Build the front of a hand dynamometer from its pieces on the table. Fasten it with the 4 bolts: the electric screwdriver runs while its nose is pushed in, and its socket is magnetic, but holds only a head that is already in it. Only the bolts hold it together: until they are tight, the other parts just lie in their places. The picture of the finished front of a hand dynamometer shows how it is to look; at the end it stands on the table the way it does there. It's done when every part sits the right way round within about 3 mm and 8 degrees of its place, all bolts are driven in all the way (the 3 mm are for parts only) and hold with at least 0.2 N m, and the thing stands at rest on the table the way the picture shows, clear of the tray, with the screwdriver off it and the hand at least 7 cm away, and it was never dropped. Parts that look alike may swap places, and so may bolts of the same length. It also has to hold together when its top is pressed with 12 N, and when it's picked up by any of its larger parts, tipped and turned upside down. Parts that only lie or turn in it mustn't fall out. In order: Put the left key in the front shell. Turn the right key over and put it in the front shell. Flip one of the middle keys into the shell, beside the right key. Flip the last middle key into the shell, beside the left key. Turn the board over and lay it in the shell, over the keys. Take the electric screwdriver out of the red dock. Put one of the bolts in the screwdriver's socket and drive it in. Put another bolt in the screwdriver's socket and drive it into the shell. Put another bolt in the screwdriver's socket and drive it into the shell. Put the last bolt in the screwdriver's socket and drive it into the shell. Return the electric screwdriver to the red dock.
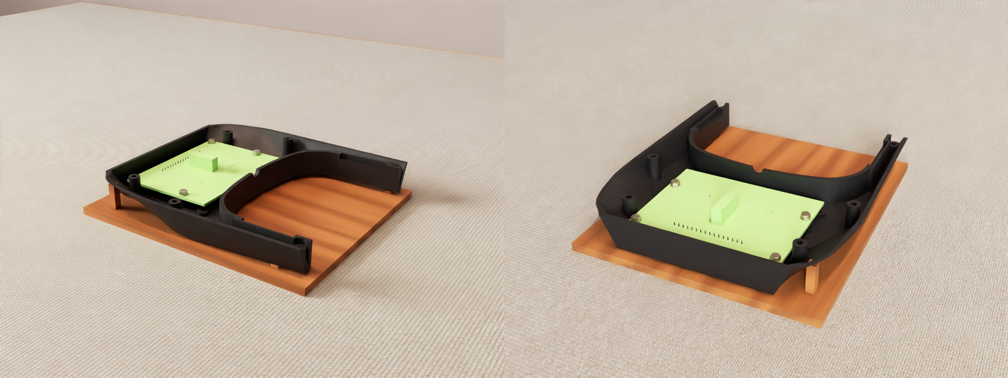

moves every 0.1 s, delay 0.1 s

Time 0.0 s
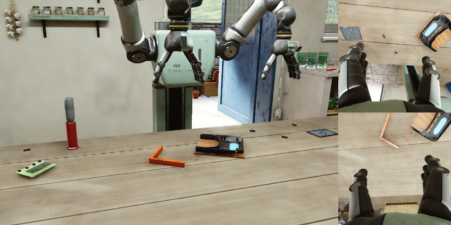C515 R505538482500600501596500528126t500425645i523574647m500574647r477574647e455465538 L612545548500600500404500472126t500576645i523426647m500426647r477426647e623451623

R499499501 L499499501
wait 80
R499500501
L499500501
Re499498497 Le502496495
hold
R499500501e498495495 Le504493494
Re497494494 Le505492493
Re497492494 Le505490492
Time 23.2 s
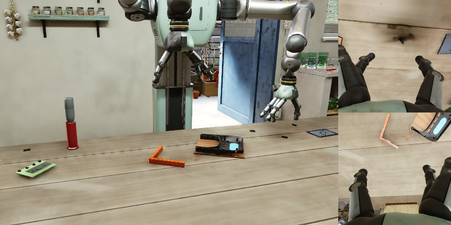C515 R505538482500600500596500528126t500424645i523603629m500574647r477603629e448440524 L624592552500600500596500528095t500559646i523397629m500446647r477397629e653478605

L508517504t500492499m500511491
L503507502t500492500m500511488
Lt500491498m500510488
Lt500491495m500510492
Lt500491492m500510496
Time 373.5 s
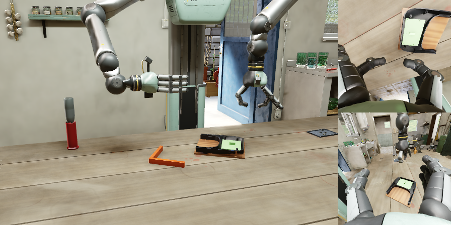C515 R506547522596500528528500404120t500430645i523568647m500568647r477568646e420485560 L581574528499600497403500523036t500528629i523397629m500474630r477401633e629455565

Rt500495500i500505500m500505500r500528486
Rt500496500i500504500r500522487
Rr500514490
Rr500507494
hold
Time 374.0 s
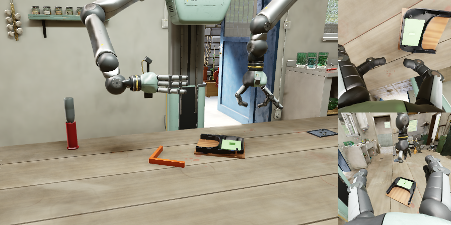C515 R506547522596500528528500404126t500425645i523574646m500574646r477599632e420485560 L581574528499600497403500523036t500528629i523397629m500474630r477401633e629455565

hold
hold
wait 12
R499499502499500501500t500504500i500497500m500497500
R495499502495500503500t500507500i500493500m500493500
R489500502491499505500t500510500i500490500m500490500
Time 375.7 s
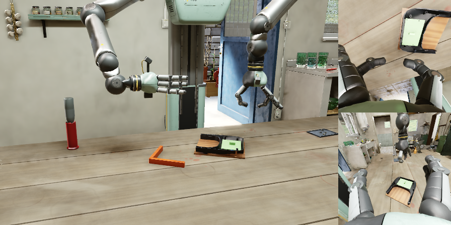C515 R506547522596500528528500404126t500425645i523574647m500573646r477602629e419485561 L581574528499600497403500523036t500528629i523397629m500474630r477401633e629455565

R482500502486499508500t500511500i500490500m500489500
R477500502482498510500t500510500i500490500m500489500
R474501502479497511500t500508500i500489500m500489500
R472501502478495512500t500506500i500489500m500489500
R472501503479494513500t500506500i500489500m500489500
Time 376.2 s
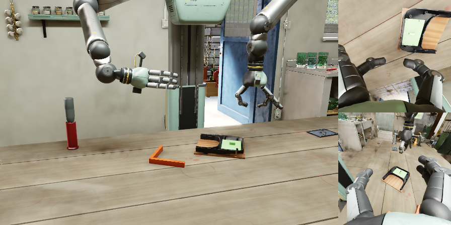C515 R495548522594522527532477408101t500439645i523558647m500557647r477602629e412474562 L581574528499600497403500523036t500528629i523397629m500474630r477401633e629455565

R472501503479493513500t500506500i500489500m500489500
R472502503480492513500t500507500i500489500m500495500
R472501503480491514500t500508500i500495500m500495500
R473501503481490514500t500509500i500496500m500496500
R473501503481489513500t500510500m500496500
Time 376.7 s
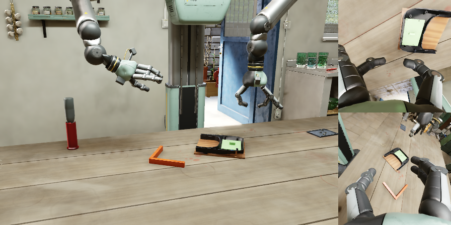C515 R479550523581553524551455427081t500447645i523543647m500545647r477602629e405460566 L581574528499600497403500523036t500528629i523397629m500474630r477401633e629455565

R473501503482488513500t500500499i500497500m500498500r500500501
R473501503483487514500t500501500i500495500m500496500r500498502
R473501503484487515500t500501500m500495500r500495504
R473502502485486515500t500503500r500494505
R474502503486485515500t500504500r500494505
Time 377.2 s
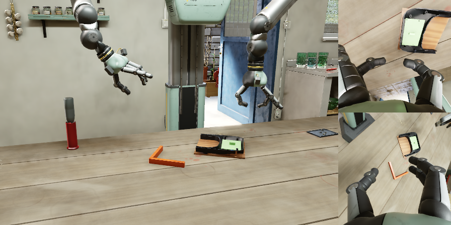C515 R465552523562576519574450455071t500452645i523539647m500541647r477602630e400453572 L581574528499600497403500523036t500528629i523397629m500474630r477401633e629455565

R474502503486484515500t500504500i500503500m500503500r500503497
R473502503488484515500r500505496
R473502503489484515500r500506495
R474503502490483516500
R474503503491483516500
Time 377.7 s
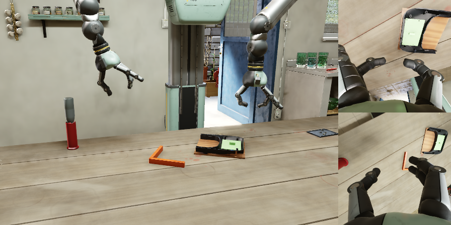C515 R448554524531594510595469494066t500457645i523540647m500540647r477602630e398449576 L581574528499600497403500523036t500528629i523397629m500474630r477401633e629455565

R473502503492483516500
R471502503493485514500
R465501503495488511500
R458501503497493508500
R453500503499497505500
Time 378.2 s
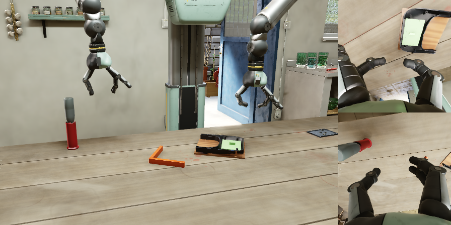C515 R431556524504600502597495525066t500457645i523541647m500541647r477602629e397447580 L581574528499600497403500523036t500528629i523397629m500474630r477401633e629455565

R452499503
R452498502
R459499503
R469499503
R482499502
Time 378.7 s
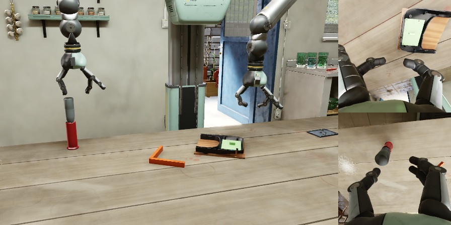C515 R405556525500600501596499528066t500457645i523541647m500541647r477602629e394443586 L581574528499600497403500523036t500528629i523397629m500474630r477401633e629455565

R492499501
hold
hold
R501498502
hold
hold
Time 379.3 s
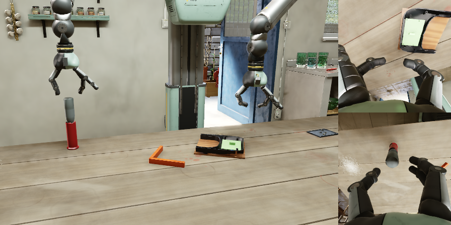C515 R400556525500600501596500528066t500457645i523541647m500541647r477602629e394443587 L581574528499600497403500523036t500528629i523397629m500474630r477401633e629455565

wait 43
R500500501
R499502501499499500500
R498506501t500502500i500498500m500498500
R497513502t500505500i500495500m500495500
R498520502
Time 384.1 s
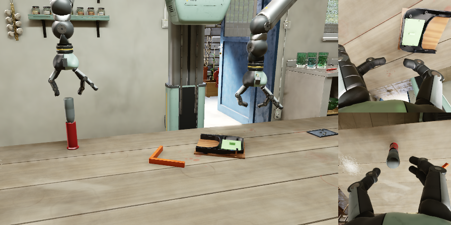C515 R400557525500600500596500529066t500457645i523540647m500541647r477602629e394443587 L581574528499600497403500523036t500528629i523397629m500474630r477401633e629455565

R499525500t500505500i500495500m500495500
R500528500t500501500i500499500m500499500
R501529501t500505499i500496499m500496499r500497503
R501525501t500505499i500496499r500494505
R501519502m500496499
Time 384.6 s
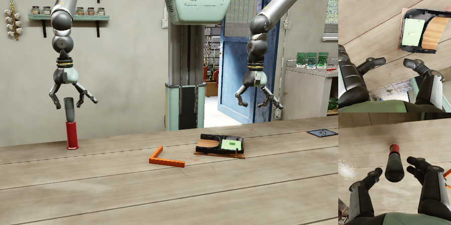C515 R399572525500600501596499529056t500462645i523535647m500536647r477602629e396449581 L581574528499600497403500523036t500528629i523397629m500474630r477401633e629455565

R501511501t500501500i500501500m500500501r500498502
R501504502m500501501r500505496
Ri500502501
R500499501t500499500
hold
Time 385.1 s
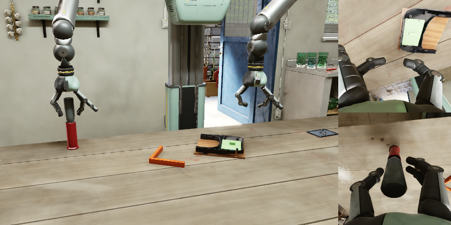C515 R399578525500600500596500529051t500465645i523534646m500534647r477600631e397452578 L581574528499600497403500523036t500528629i523397629m500474630r477401633e629455565

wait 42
Rt500501500i500498500m500498500
Rt500505500i500495500m500495500
Ri500495500m500495500
Ri500495500m500495500
Rt500505500i500494500m500495500
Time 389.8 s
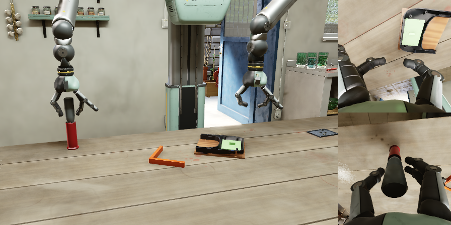C515 R399578525500600500596500529045t500468645i523530647m500530647r477602629e398452578 L581574528499600497403500523036t500528629i523397629m500474630r477401633e629455565

Rt500505500i500494500m500495500
Rt500505500i500494500m500495500
Rt500505500i500494500m500495500
Rt500505500i500494500m500495500
Rt500505500i500494500m500499500
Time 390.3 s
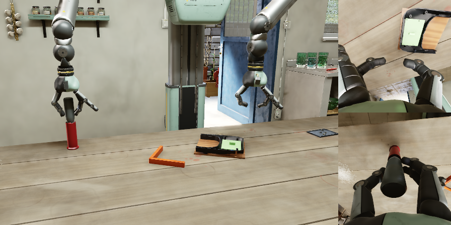C515 R399578525500600500596500529033t500474645i523522647m500524647r477602629e398452578 L581574528499600497403500523036t500528629i523397629m500474630r477401633e629455565

Rt500499500i500494500
Rt500506498i500495498m500494498
Rt500517494i500487495m500484495r500497502
Rt500528488i500480491m500477492r500494505
Rt500530486i500478490m500476491r500494505
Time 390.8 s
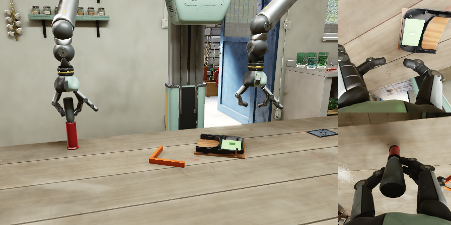C515 R399578525500600500596500529029t500476645i523519647m500522646r477601631e398452578 L581574528499600497403500523036t500528629i523397629m500474630r477401633e629455565

Ri500477490m500475490r500494505
Rr500494505
Rt500528487r500493505
Rr500493505
Rr500496503
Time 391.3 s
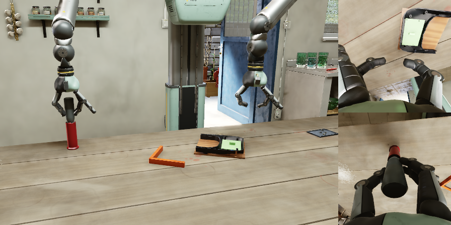C515 R399578525500600500596500528027t500477644i523519646m500522646r477592638e398452578 L581574528499600497403500523036t500528629i523397629m500474630r477401633e629455565

Rr500496502
Rr500498501
Rr500499500
Rr500497502
Rr500496502
hold
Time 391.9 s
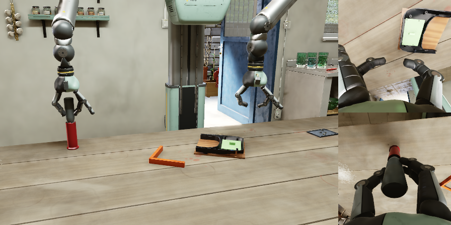C515 R399578525500600500596500528027t500477644i523519646m500522646r477587641e398452578 L581574528499600497403500523036t500528629i523397629m500474630r477401633e629455565

hold
Rr500497501
Rr500497501
Rr500497501
Rr500497501
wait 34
Rt500528488
hold
R500495502 L501498502
R500491502 L502497503
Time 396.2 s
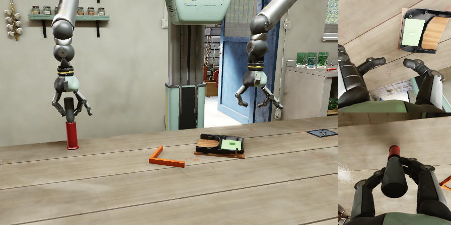C515 R399578525500600500596500528027t500477644i523519646m500522646r477578645e398452578 L581574528499600497403500523036t500528629i523397629m500474630r477401633e629455565

R501482501 L503494505
R502472501 L503492506
R501462502 L504491507
R501457502 L505492507
R504455502e495489516 L505492508
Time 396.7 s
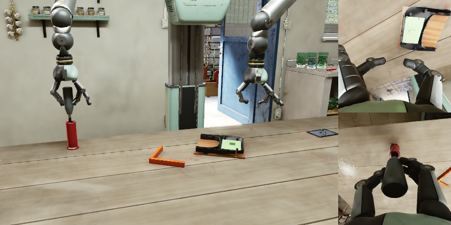C515 R399565525500600500596500529027t500477644i523519646m500522646r477578645e395446583 L582571530499600497403500523036t500528629i523397629m500474630r477401633e631453566

R508457501 L504491508
R517466501 L504491507
R528475501 L504490506
R540485502 L505492507
R548493502 L505491506
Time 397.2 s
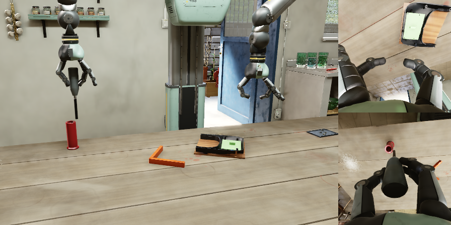C515 R408547525500600500596500528027t500477644i523519646m500522646r477578645e394441590 L584566533499600497403500523036t500528629i523397629m500474630r477401633e635450568

R552496502 L505491507
R552495502501500500500 L504491507
R553494501 L504492508
R553495502e510512473 L504492507
R554496502 L504491507
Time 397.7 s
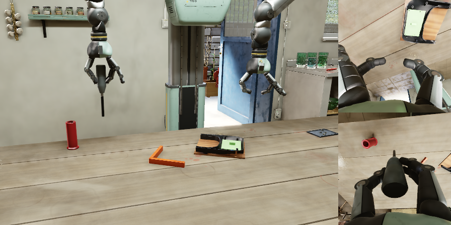C515 R435546526500600500596500529027t500477644i523519646m500522646r477578645e396446582 L586562536499600497403500523036t500528629i523397629m500474630r477401633e639447570

R554496501e515513467 L504491507
R554497501501500499500 L504491507
R554496501e522513462 L505490507
R553497503 L505492507
R553495501500500500500e529505459 L504491507
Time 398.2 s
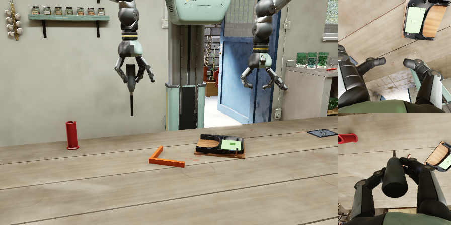C515 R464545526500600501596499528027t500477644i523519646m500522646r477578645e404453565 L588558540499600497403500523036t500528629i523397629m500474630r477401633e642444572

R552496502e534497457 L504490507
R553495502e539491457 L504491508
R552495502501500500500e542487459 L505491507
R553495502e547482461 L505491507e504492503
R552496502t500527488e551479464 L504492508
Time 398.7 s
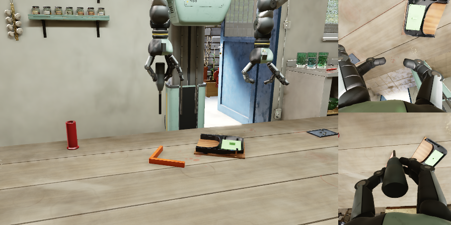C515 R492544526500600502596499528027t500478644i523519646m500522646r477578645e423451543 L590553543499600497403500523036t500528629i523397629m500474630r477401633e645441575

R553496502e554476468 L504490506r500496496
R551498503e555481473 L504493508e505497505
R551496502 L504491507
R549496502 L504491507
R546494502e546499488 L502490505r500496496
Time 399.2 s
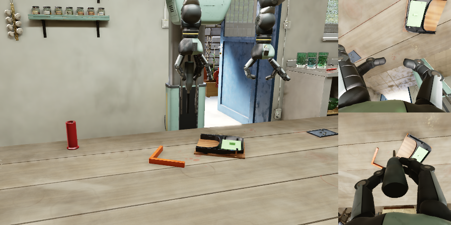C515 R517543526500600502596500528027t500478644i523519646m500522646r477578645e451441528 L592549545499600497403500523036t500528629i523397629m500474630r477402633e648438577

R535497503 L501495506e502498502
R524498502e525500496 L501496504
R511499502 Le502502502
R504496500500500499500e506497499 Lr500496496
L499501503
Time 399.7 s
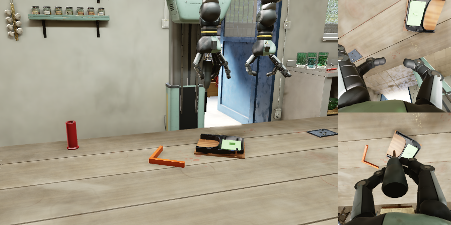C515 R535542527500600502596499528027t500478644i523519646m500522646r477578645e467441524 L593547547499600497403500523036t500528629i523397629m500474630r477402633e649435578

hold
hold
Lr500494494
hold
R500497501 L500497501
L499498501r500496496
